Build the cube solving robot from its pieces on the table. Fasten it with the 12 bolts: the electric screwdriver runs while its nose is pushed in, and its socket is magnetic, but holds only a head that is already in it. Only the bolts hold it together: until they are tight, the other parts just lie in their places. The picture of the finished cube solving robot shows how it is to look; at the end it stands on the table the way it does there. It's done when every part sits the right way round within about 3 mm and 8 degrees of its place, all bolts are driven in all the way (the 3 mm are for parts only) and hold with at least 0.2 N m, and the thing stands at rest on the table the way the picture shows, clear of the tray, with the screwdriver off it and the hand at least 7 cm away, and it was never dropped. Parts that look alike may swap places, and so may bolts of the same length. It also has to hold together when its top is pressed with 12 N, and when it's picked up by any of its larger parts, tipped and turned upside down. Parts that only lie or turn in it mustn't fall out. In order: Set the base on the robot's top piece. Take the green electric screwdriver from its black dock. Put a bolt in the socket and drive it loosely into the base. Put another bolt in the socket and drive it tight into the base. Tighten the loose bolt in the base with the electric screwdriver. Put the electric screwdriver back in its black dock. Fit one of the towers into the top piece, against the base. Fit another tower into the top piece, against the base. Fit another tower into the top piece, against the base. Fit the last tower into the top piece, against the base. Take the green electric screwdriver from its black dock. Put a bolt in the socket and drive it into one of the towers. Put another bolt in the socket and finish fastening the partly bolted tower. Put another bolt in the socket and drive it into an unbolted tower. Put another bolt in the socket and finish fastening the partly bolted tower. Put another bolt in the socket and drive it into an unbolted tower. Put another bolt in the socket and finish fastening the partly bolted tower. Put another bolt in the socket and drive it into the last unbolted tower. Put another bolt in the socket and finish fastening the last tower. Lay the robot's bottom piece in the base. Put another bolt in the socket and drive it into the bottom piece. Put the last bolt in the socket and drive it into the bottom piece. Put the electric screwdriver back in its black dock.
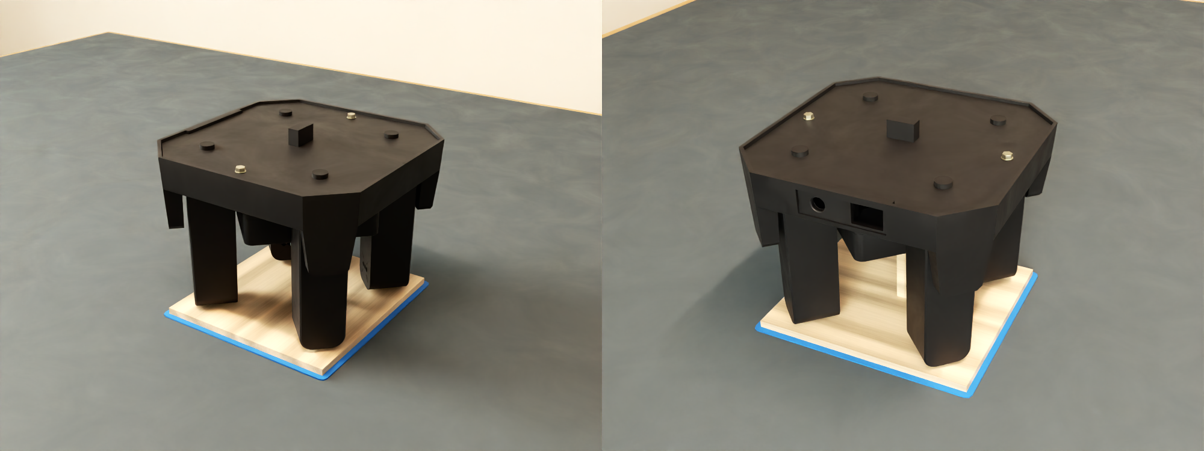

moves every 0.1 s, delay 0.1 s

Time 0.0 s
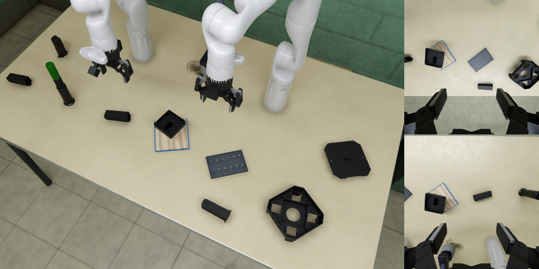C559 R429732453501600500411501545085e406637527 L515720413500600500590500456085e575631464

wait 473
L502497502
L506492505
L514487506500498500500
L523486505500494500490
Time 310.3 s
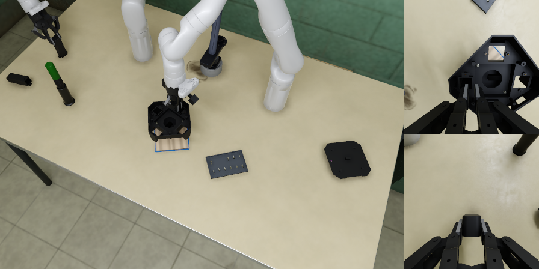C559 R340784555534590474437501422029e365657555 L480770449500600500436501424010e539640466

R500485500 L490496495503501502500
R501475499 L486494492505501505500
R503464497 L484492491508502508500
R506457493 L485492492510503510500
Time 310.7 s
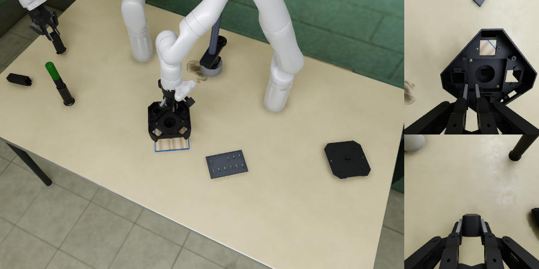C559 R341774555533591474437501422029e371652554 L475767446494599508434502425010e540641461

R510453489 L485493492512503513500
R516453485 L485493490513503514500
R522455481 L487492488513502514500e516504463
R526459476 L488490489513502515500
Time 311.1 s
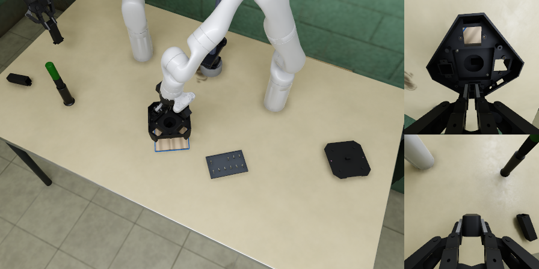C559 R347754548533591474437501422029e386643551 L469764443476594525430502428010e545642448

R528464474 L489490488513503515500
R531469473 L490490487513503515500e518512457
R533473472499499499500 L492489486513503516500
R535477471498496499500 L494488485514503518500e524520449
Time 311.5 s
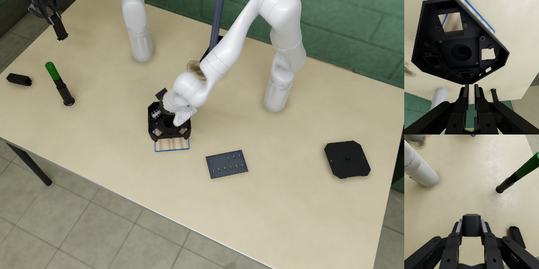C559 R360740537533591474438501422029e404635549 L465760437459581542427499431010e552646432

R536480470495491498500 L494487485515502519500
R536483470492486496500 L496485482516502520500
R535485469488481495500 L499482482517503522500
R535488468485477494500 L504482481518502524500
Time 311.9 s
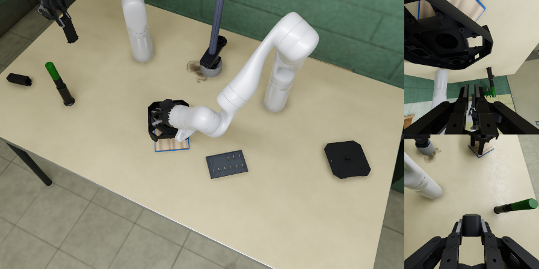C559 R376732524542586472454494411029e414632549 L463753430441555559426492433010e563658410

R535491468482474494500 L508480484519502526504e537554442
R536494469480474493500 L517481488519502525500
R536495469478475493500 L523483494517501523500
R536497468476477494500 L525486502513500519500
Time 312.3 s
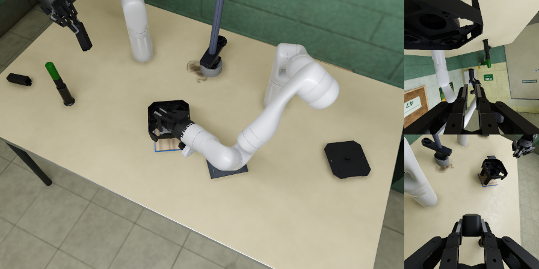C559 R392729510561573469489470405029e410633547 L469745425430515570429483432014e578679390

R535498468475478494500 L524490509509500513500
R535499469475480495500e481506497 L517494511506500507500
R533500470475482495500 L510497511503501503500
R532501472474484495500 L503499509
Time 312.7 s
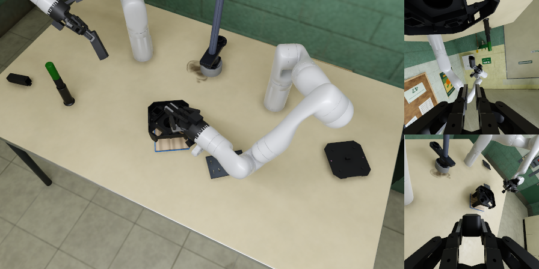C559 R407729497576556467513438423029e403636545 L477742429429500570431480430014e586685386

R531502473474486495500 L500500505
R530503473475488496500e474511495 L499500502
R529503474475489496500e469513499 L499500501
R528504474474490496500e463517502 L499500501
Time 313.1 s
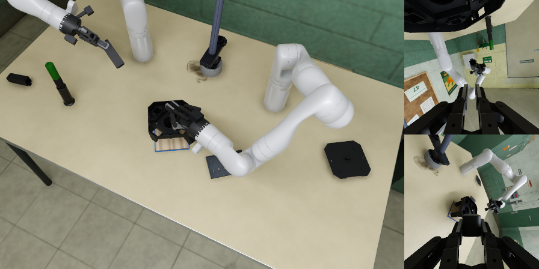C559 R420730486586538467521413455029e392640542 L477742430429500571431481431014e586685386

R527505474474492496500e460521500
R526506475475494496500
R525508476475495496500
R528509475478496497500
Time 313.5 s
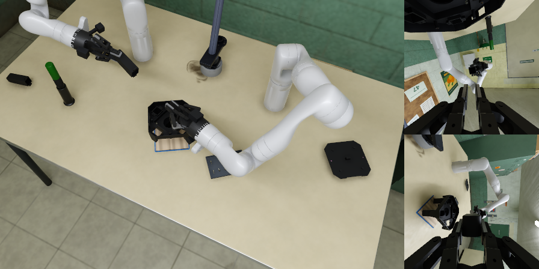C559 R432732475592520466519402493029e375650539 L477742430429500571431481431014e586685386

R531511473482497497500
R534514470487499498500
R535517468492500499500
R535516470
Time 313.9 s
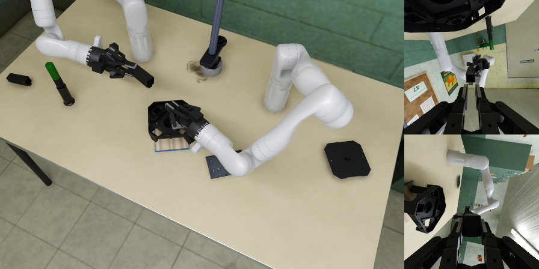C559 R447738462594509467515402514029e365662526 L477742430429500571431481431014e586685386

R531516473
R523513479
R514509486
R506505492
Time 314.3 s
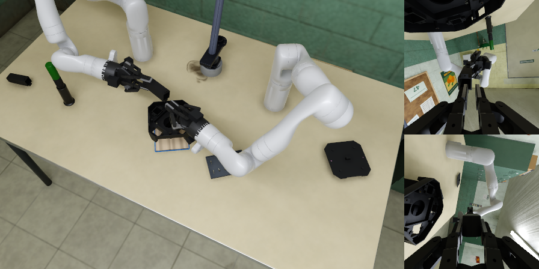C559 R457743454594509467515402515029e364668515 L477742430429500571431481431014e586685386

hold
hold
hold
hold
hold
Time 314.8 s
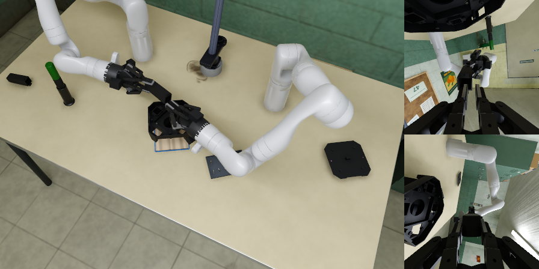C559 R458743453594510466515402514029e365668514 L477742430429500571431481431014e586685386

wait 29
L499500501
L498500503
L496500505
L495500505
L494500506
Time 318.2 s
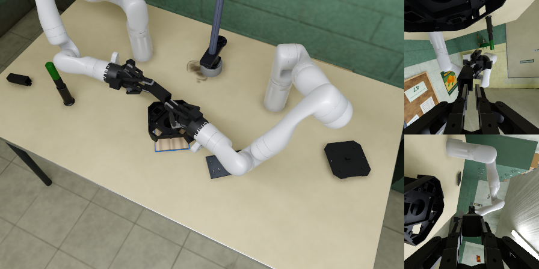C559 R458743453594510466515402514029e365668514 L475742431429500571430480431014e585685386

L494500505
L496500505
L498501503
L498500502
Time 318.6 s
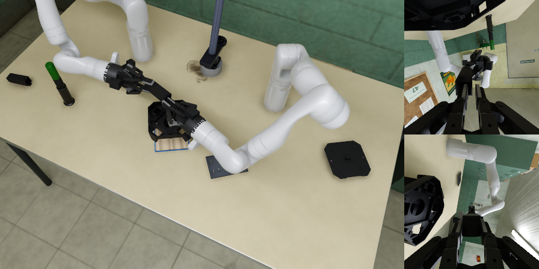C559 R458743453594510466515402514029e365668514 L473742434429500571431480431014e583686386

hold
hold
L500500500500500500486
hold
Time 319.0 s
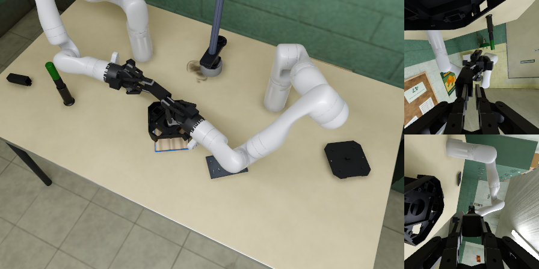C559 R458743453594510466515402514029e365668514 L473742434429500571431481431014e583686386

hold
hold
hold
hold
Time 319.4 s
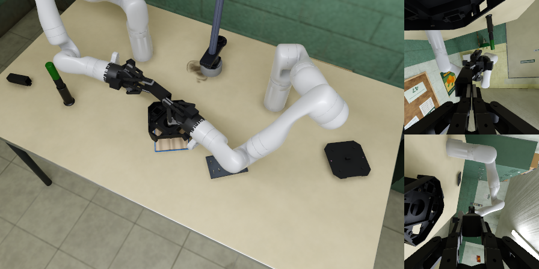C559 R458743453594510466515402514029e365668514 L473742434429500571431480431001e583686385

hold
hold
hold
R500500500
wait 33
R500500500500500500525
hold
hold
hold
hold
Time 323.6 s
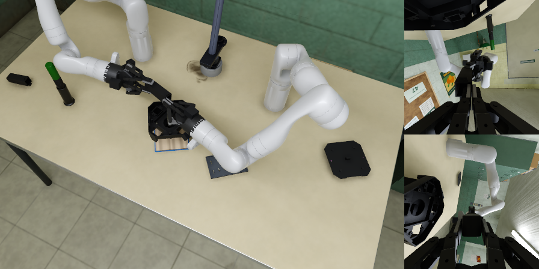C559 R458743453594510467515402514055e365668514 L473742434429500571430481431001e583686386

hold
R499500500
R496500501
R490499502
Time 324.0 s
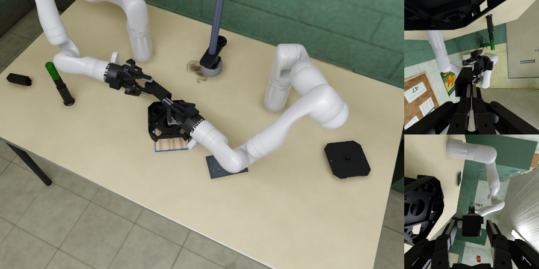C559 R457743453594510467515402514054e364668515 L473742434429500571430481431001e583686386

R482497506
R475493509
R470488511
R467482512499499501500 L500500500499500500500
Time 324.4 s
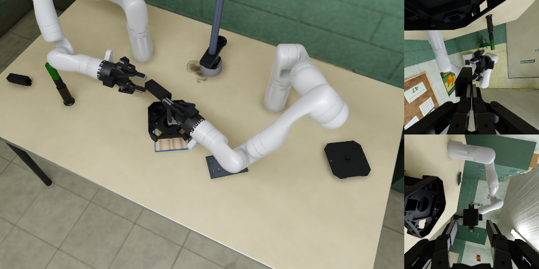C559 R449741456594510466516402514054e364665522 L473742434429500571431481431001e583686386

R464476513497499505500 L501499500496500500500
R462474514495498509500 L502497500492500499500
R459476516493497515500 L502495500485501498500
R457480517491495520500 L502495500479502498500
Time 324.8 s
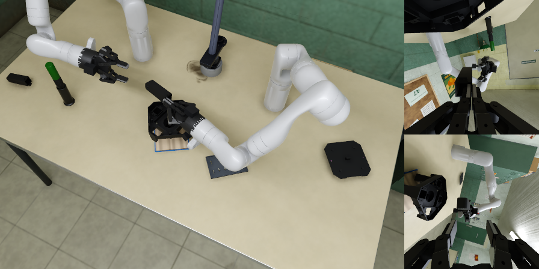C559 R433731462593518467525405520054e373653535 L474742434429507571430475433001e583678390

R455484517489493525500 L502496500473504497500
R453488518488491527500 L504497500470505496500
R452493518488489527500 L504497499469507496500
R451497518489488527500 L505498499470509495500
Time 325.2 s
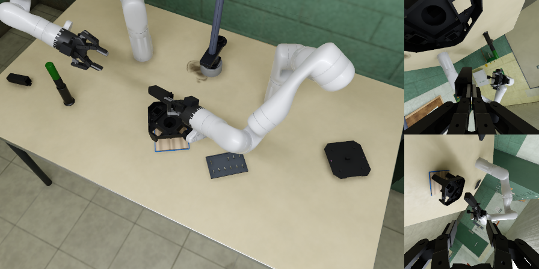C559 R412725470584546470554425538054e386643544 L475740434435538566425455452001e581657408

R451500518490486527500 L504498499470511494500
R451501518491485527500 L504498499471512494500
R452503518493484527500 L505499499472513493500
R451505519494483527500 L506500499472514492500
